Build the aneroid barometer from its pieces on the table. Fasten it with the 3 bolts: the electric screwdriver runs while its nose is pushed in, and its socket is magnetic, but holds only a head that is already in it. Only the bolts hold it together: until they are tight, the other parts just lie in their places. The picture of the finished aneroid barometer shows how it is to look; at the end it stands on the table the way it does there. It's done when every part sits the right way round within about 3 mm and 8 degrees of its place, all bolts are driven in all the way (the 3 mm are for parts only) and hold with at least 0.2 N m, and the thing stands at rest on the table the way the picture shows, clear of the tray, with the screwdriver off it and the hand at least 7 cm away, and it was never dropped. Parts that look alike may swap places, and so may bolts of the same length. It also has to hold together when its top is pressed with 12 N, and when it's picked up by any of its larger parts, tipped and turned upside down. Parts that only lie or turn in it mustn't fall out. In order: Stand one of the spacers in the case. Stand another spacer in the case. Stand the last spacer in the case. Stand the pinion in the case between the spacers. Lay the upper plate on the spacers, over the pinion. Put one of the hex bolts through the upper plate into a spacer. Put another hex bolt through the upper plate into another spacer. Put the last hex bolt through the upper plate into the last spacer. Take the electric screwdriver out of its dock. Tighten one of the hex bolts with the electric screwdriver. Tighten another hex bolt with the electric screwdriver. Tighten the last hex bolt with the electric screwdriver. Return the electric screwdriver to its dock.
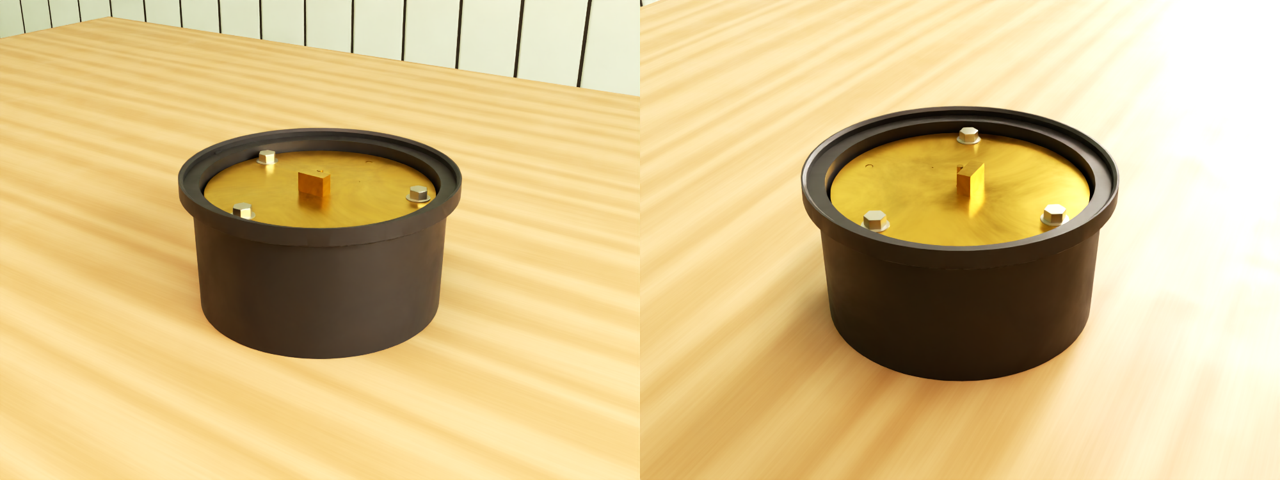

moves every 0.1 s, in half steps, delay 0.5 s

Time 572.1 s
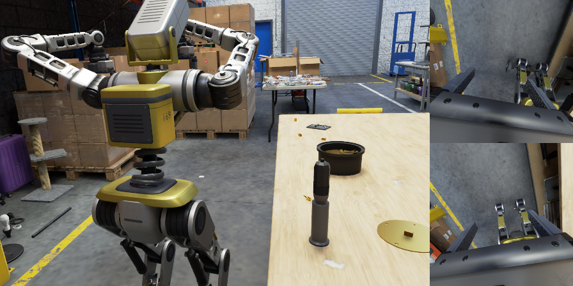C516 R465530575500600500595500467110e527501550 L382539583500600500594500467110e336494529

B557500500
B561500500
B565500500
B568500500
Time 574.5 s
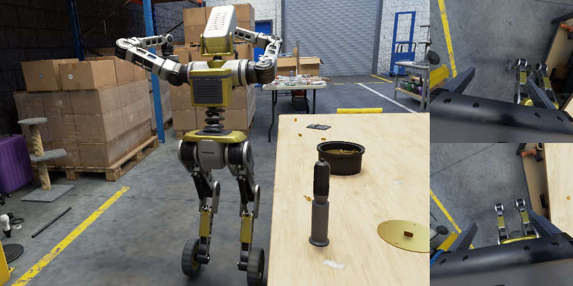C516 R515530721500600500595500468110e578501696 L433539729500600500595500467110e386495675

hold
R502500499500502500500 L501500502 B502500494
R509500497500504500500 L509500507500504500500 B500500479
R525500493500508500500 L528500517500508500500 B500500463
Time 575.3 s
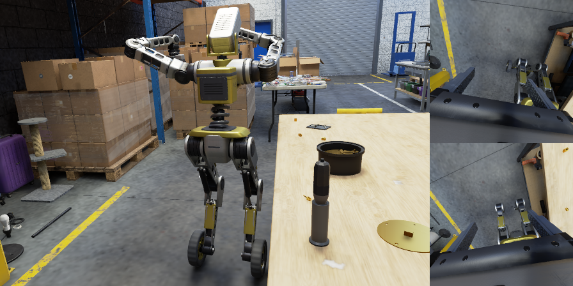C516 R522530738500600500594500467110e584501712 L439540746500600500594500467110e392495693

R466500513500490500500 L461500480499490498500
R470500511500490500500 L464500483499490498500
R485500506500494500500 L481500490500494500500
L494500496
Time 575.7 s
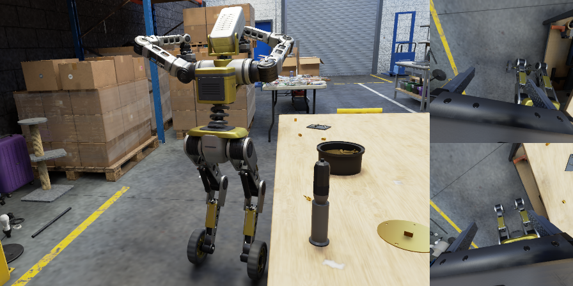C516 R537530733500600500587500450110e595501701 L457539757499600499587500450110e401491711

hold
hold
hold
hold
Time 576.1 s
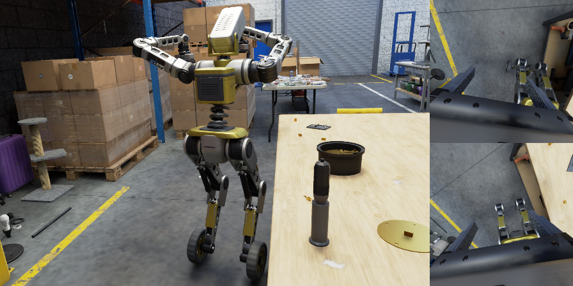C516 R533530735499600500589500454110e592501702 L452539754500600500589500454110e398495708

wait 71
R500500500500500500497
R509506501500506500500e508494493
R520514501500514500494e520488484
R537524501498528501500e536484472
R555536503499542503491e549488465
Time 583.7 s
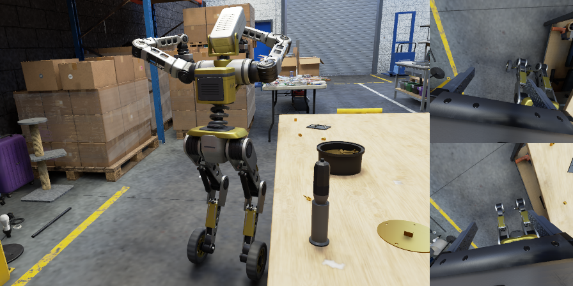C516 R532530735499600500589501455110e591501702 L452539754500600500589500455110e398495707

R570546504497552503500
R578552503497558503492
R581556504497562503500
R582556504499564503491
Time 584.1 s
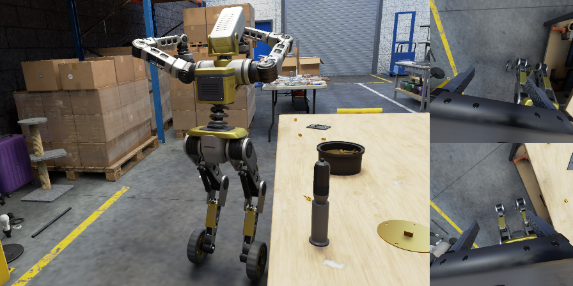C516 R535532735499600500586500448101e593500700 L452539754500600500589500455110e398495707

R582556504499562503500
R582554504499562503492e547524455
R582554504499562503500
R582552504499562503492
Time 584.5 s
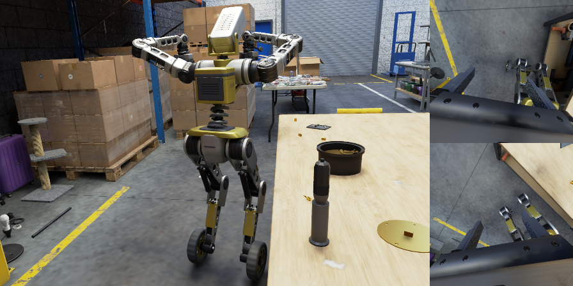C516 R550542736497600499559501419084e605501693 L452539754500600500589500455110e398495707

R582554504500562504500
R585556505501562504491
R583556505501562504500
R581556504501562502492
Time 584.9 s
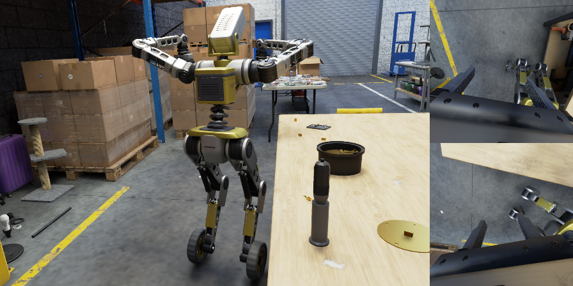C516 R568554737494600499516500401067e616508684 L452540754500600500589500455110e398495707

R581556504501562502500
R583556505503562501491e519520465
R585556505503562503500
R585554505505562502494
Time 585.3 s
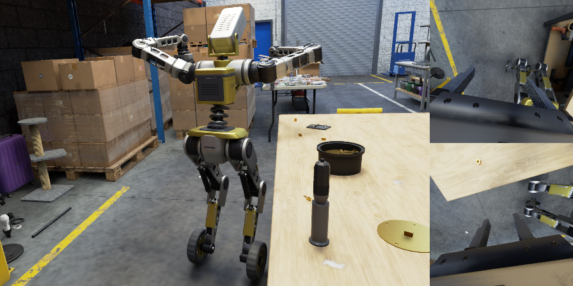C516 R585566738491600503470500404050e625514675 L452539754500600500589500455110e398495707

R578552503503558501500
R568544505503552501497
R552534502502540499500
R537524501502526499500
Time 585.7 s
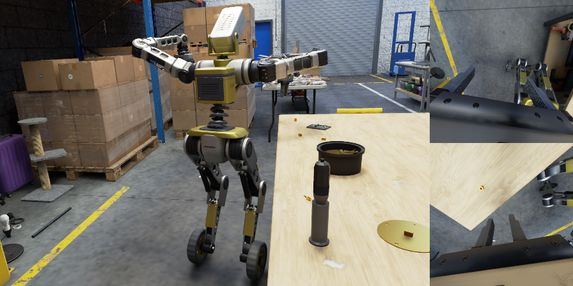C516 R603578739492599508431500428033e629520667 L452539754500600500589500455110e398495707

R518512502502514499500
R507504502
hold
hold
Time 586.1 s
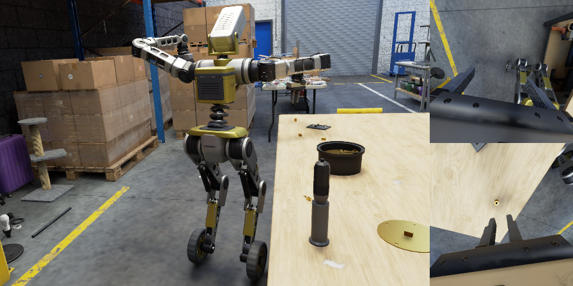C516 R619588740494599513408499461024e632525662 L452539754500600500589500455110e398494707

hold
hold
hold
hold
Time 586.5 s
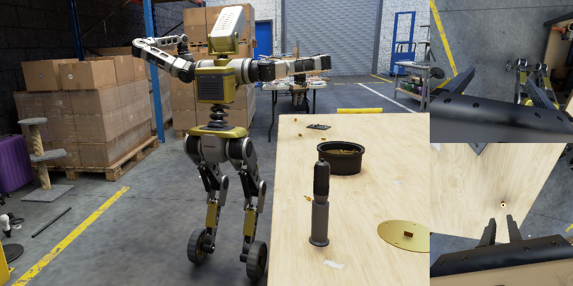C516 R622591740496599514405500470024e632526661 L452539754500600500589500455110e398494707

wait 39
R498508501
R496520501
R495536504
R496546506
R494550507
R493550505
R494540502
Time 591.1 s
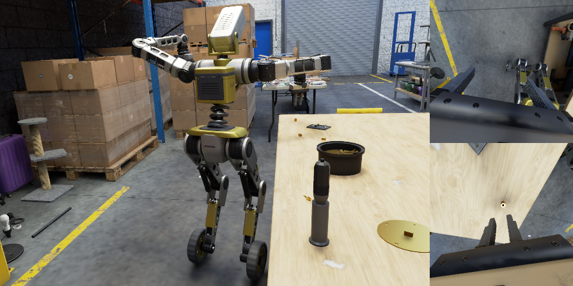C516 R622592740496599514405500470024e632526661 L452539754500600500589500455110e398494707

R496526501
R498512501
R501504502
hold
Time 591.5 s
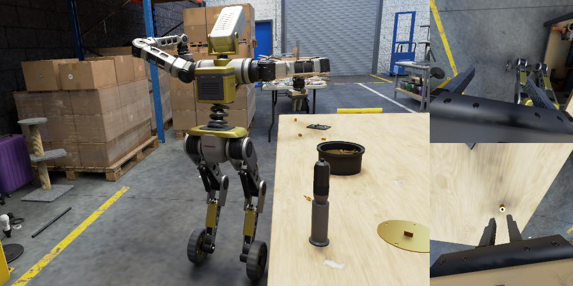C516 R621601741496599514405500470024e631530664 L452539754500600500589500455110e398494707

R500500500
hold
hold
hold
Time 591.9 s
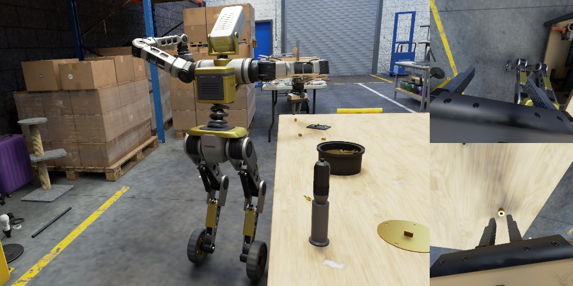C516 R620606742496599514405500470024e631533665 L452539754500600500589500455110e398494707

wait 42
R500502500
R499514503500498500500
R498536505
R496548506
R497534503
R498512501
hold
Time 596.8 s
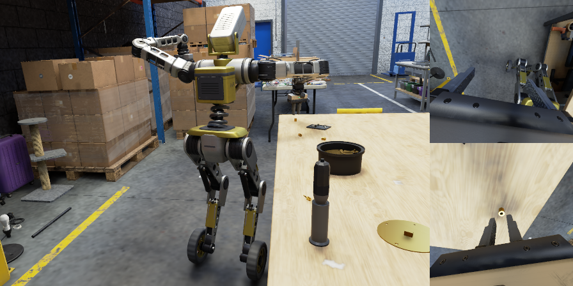C516 R620606742496599514405500470024e631533665 L452539754500600500589500455110e398494707

R500500500
hold
hold
hold
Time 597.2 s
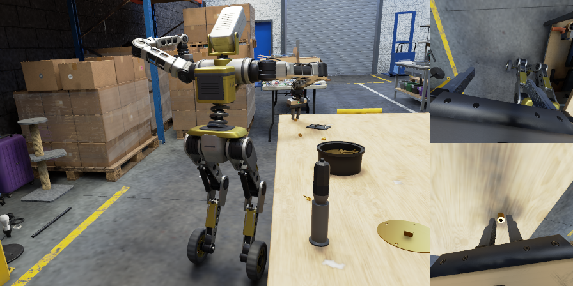C516 R620614743496599514405500469024e630536667 L452539754500600500589500455110e398494707

hold
R500500500500500500496
hold
R500500500500500500496
hold
R500500500500500500496
hold
R500500500500500500496
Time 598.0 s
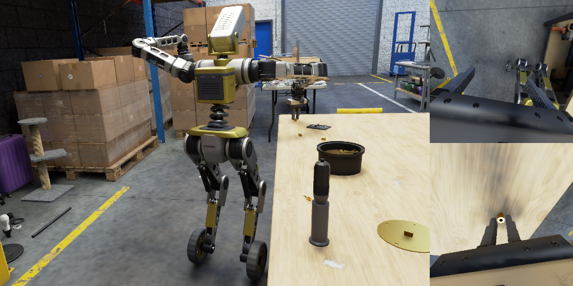C516 R620614743496599514405500469020e630536667 L452539754500600500589500455110e398494707

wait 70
R500498500
R500486500
R500468500
R505448496500510500500
R508436488498522501500
R515444477498538501500
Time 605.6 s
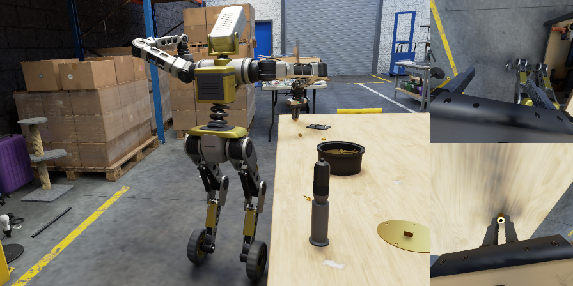C516 R620614743496599514405500469014e630536667 L452539754500600500589500455110e398494707

R522464466498554501500
R525478463498562501500
R527484462496564500500
R525484463496564501500
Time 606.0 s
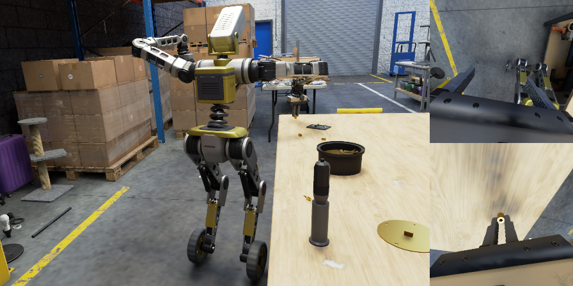C516 R620608742496599514404500472014e631534666 L452539754500600500589500455110e398494707

R527484462498564501500
R527484462498564501500
R527486462498564501500e503488473
R527486462498564501500
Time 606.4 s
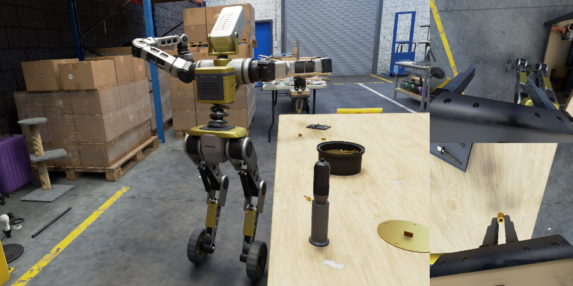C516 R624599736501599514400500507014e633530659 L452539754500600500589500455110e398494707

R527484462498564501500
R525484463499564503500
R525486463499564503500
R525486463499564503500
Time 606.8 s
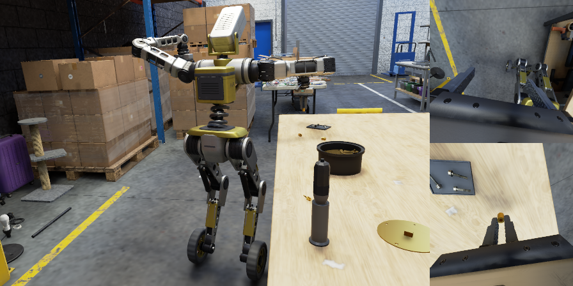C516 R630595728506599510414499552014e634529652 L452539754500600500589500455110e398494707

R525484463499564503500
R527484462499562503500
R527484462498562501500
R525484465498564501500
